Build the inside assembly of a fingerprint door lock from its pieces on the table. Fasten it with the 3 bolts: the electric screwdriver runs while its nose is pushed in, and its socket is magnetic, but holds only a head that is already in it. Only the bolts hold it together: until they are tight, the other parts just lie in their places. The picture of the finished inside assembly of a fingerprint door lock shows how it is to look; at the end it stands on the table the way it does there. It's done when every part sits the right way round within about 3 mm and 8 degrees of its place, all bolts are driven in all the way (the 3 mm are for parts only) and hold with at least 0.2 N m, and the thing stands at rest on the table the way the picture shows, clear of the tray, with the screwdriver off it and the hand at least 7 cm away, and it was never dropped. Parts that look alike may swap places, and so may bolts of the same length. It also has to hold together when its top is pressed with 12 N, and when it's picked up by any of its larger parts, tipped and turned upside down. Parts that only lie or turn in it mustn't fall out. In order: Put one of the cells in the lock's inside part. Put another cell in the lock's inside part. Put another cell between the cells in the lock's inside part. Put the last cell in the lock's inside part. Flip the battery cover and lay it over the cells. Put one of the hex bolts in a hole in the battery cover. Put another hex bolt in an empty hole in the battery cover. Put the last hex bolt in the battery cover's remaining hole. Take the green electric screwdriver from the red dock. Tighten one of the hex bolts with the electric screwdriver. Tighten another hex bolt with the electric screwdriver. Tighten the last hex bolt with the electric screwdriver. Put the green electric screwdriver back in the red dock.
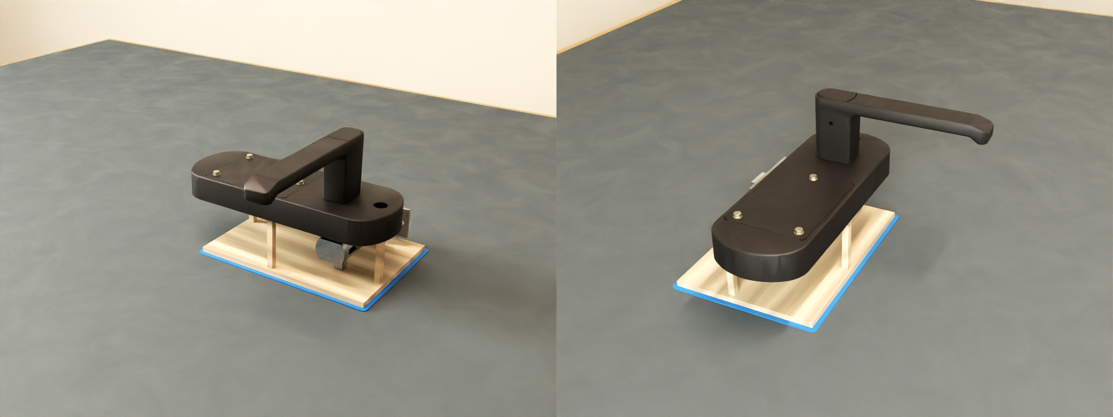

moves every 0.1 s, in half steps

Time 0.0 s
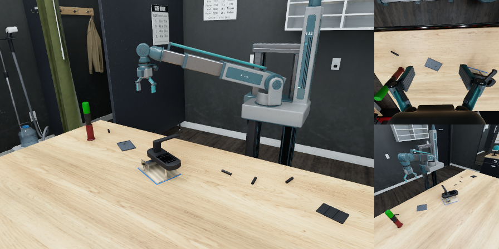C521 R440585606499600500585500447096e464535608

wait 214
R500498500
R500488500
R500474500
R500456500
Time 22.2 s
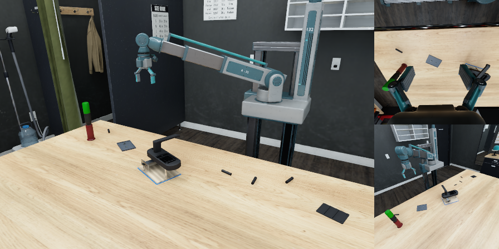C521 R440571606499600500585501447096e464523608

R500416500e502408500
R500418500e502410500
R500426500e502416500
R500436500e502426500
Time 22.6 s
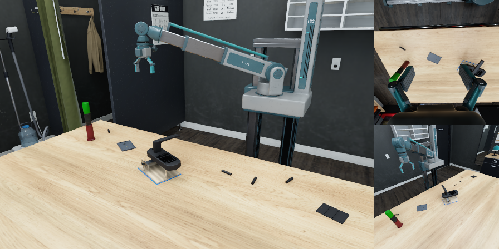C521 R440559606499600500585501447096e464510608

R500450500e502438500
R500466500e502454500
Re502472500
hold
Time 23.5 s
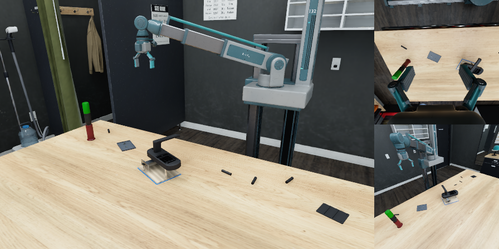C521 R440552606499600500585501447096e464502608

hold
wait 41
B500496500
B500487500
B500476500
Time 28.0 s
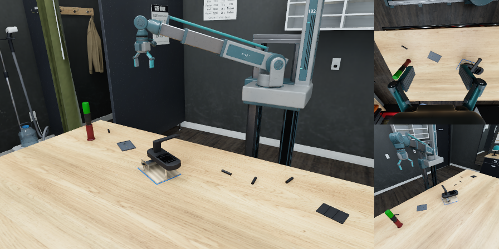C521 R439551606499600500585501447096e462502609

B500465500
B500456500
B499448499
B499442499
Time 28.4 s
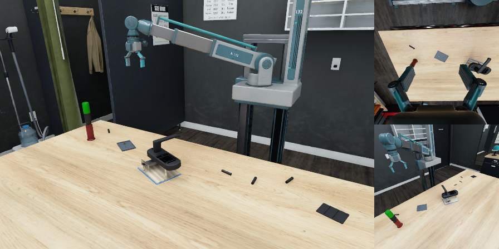C521 R426552614499600500585501447096e447502619

B500437499
B500433500
B500432500
B500433500
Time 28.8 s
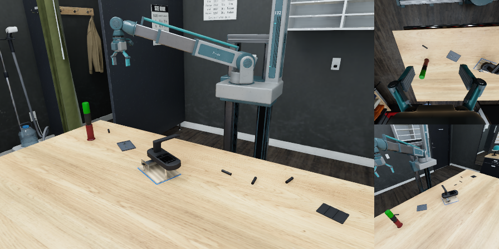C521 R400552632499600500585501447096e423502634

B499435499
B499439499
B500444500
R500500498 B500451500
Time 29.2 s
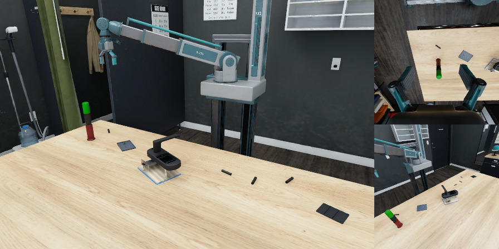C521 R377552647499600500585500447096e401502649

B500460500
B500470499
B500480500
B500491500
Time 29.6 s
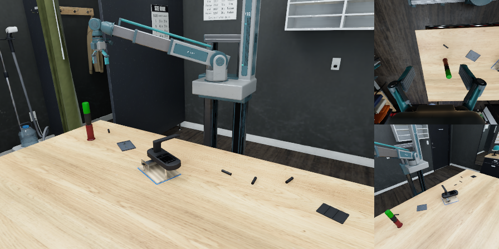C521 R365552654500600500585500447096e389502656

hold
hold
hold
hold
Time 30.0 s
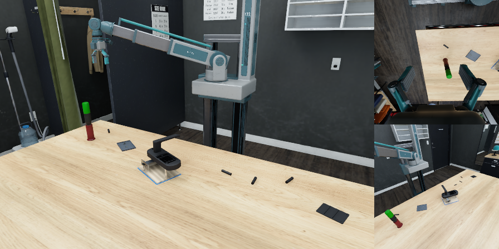C521 R365552654499600500585500447096e389502656

hold
hold
hold
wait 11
R502502498500502500500
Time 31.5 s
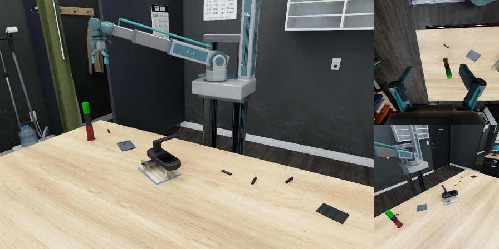C521 R365552654499600500584500447096e389502656

R501506496500504500500
R503518491500508500500
R504538485500512500500
R505562479500516500464
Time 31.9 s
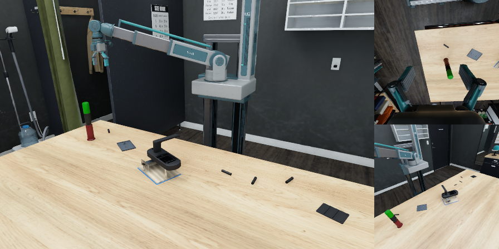C521 R365554653499600500582500443096e389504655

R506588471500520500500
R507608467500524500500
R508620462500526500500
R511626464500526500500
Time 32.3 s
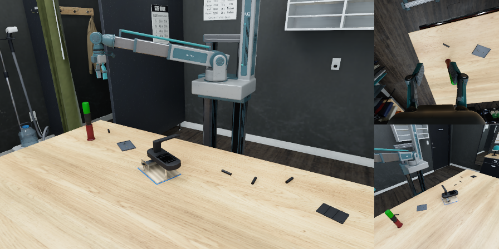C521 R367573647500600500573500432060e391519651

R511626466500526500500
R511626466498526500500
R511626466498524500500
R511626466500524500500
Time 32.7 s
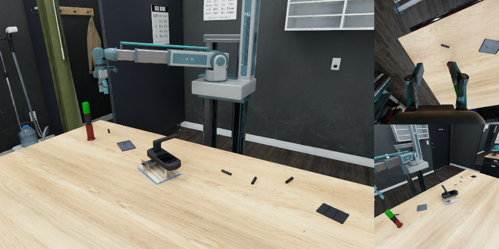C521 R368592642500600500564500423060e393537646

R511626468500524500500
R510626470500524500500
R510628470500524500500
R508626470500524500500
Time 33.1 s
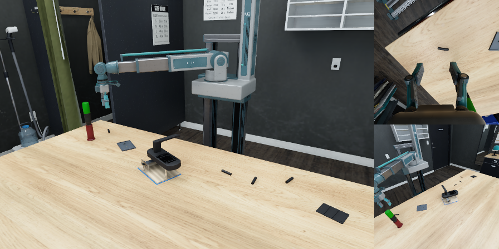C521 R370616636500600500551500414060e394556641

R509622468500524500500
R510612470498522500500
R508602474498518500500
R507586479500514500500
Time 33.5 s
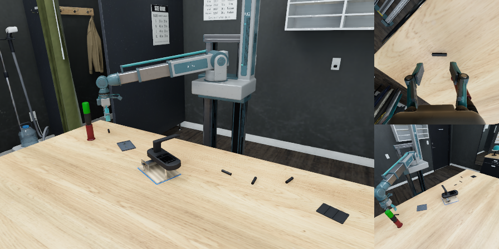C521 R372635631500600499540500408060e395572637

R504572485500512500500
R502552488
R503536491
R501520496500502500500
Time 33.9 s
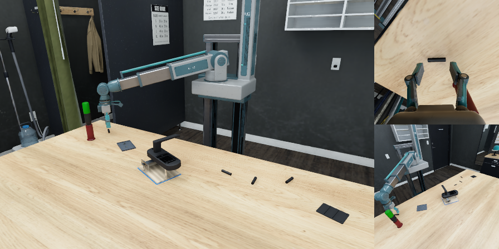C521 R372644629500600500536500407060e395581635

R502510498
hold
hold
R500500500
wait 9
R500502500
R500506500
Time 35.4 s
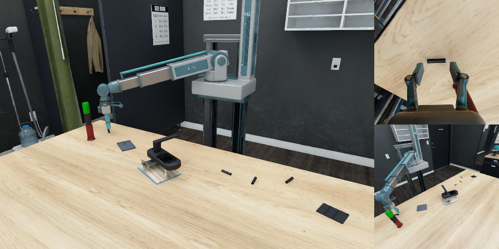C521 R372645629500600500536500407060e395582635

R500512500
R498520500
R498524500
R498526500
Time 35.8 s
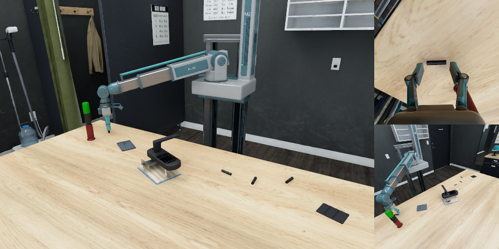C521 R372648629500600500536500407060e395585635

R500524500
R500518500
R500512500
hold
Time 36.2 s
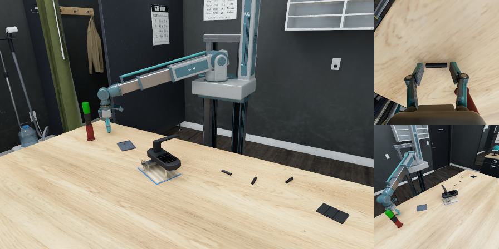C521 R372651629500600500536500407060e395588635

R500502500500500500483
hold
hold
hold
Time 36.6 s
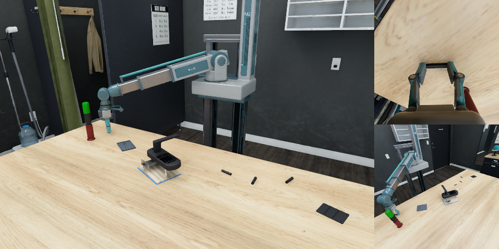C521 R372651629500600500536500407049e395588635

hold
hold
R500500500500500500492
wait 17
R500498500
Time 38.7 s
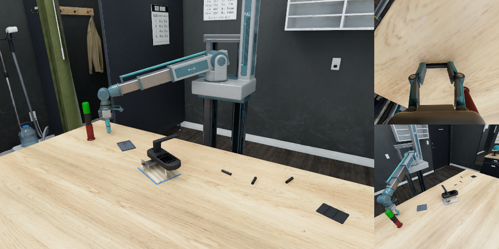C521 R372651629500600500536500407049e395588635

R500494500
R502486498
R505478495
R516466483
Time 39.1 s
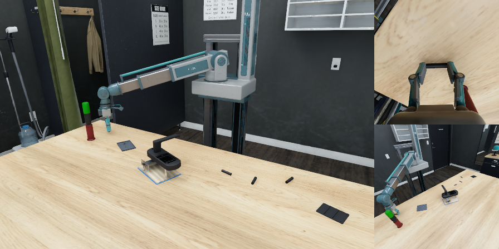C521 R372649629500600500536500407049e395586635

R533456464500498500500
R552446441500496500500
R567438423500494500500
R576434413500494500500
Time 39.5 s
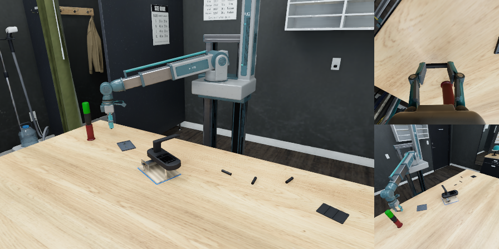C521 R381639619500600500538500407049e402579628

R581432408498494500500
R582432406498494500500
R584436404498494500500
R586440402500494500500
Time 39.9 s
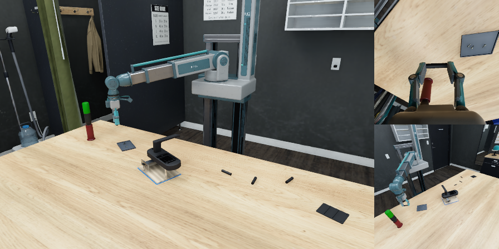C521 R393629605499600499541500409049e416569615

R586444402500494498500
R586444400500492498500
R584446400500492498500
R582448400500492500500
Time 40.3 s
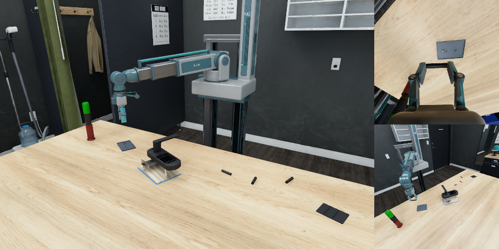C521 R409619587499600500545500411049e428561601

R582448402500494500500
R582452402498494500500
R584454400498494498500
R584460400498494498500
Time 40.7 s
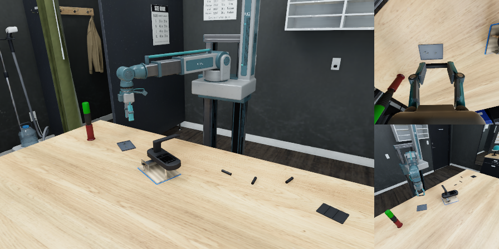C521 R423611570499600499548500412049e440554588

R585462398500492498500
R585466398
R585468398500492500500
R585472398500492500500
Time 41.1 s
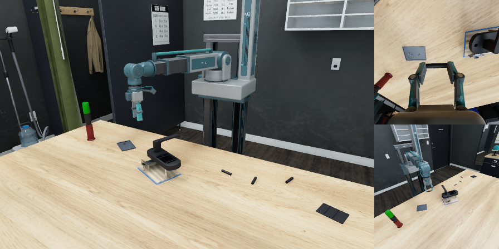C521 R437605553499600500551500414049e452549573

R587476395
R591482393500494498500
R592486390498492498500
R594494392498492498500
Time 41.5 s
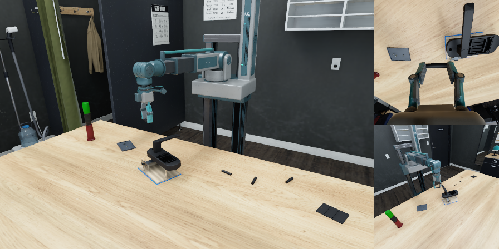C521 R452602535500600500555500417049e464546557

R595502394498492500500
R591516397500494500500
R587534399500494500500
R579556407500494498500
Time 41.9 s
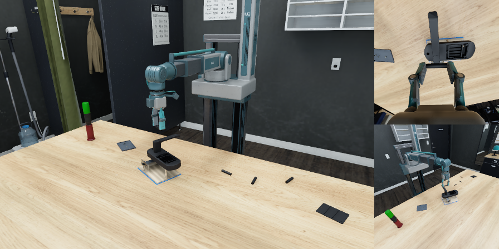C521 R467605518499600500558500419049e477547542

R570576418500494498500
R557588434
R541594453
R526588470498498500500
